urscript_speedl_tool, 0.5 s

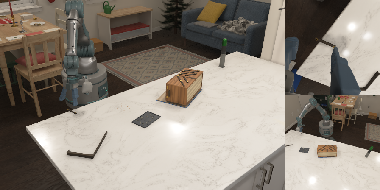R -409 853 1505, -2 99 -14, 88 -5 -47, 85. Base. Camera 1674, -1 47 88, 100 1 0

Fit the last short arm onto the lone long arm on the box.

speedl(in_tool([-0.006, 0.024, 0.050, -0.23, 0.18, 0.37]), a=5)
rq_move(13)
set_base([0.000, 0.000, 0.000])
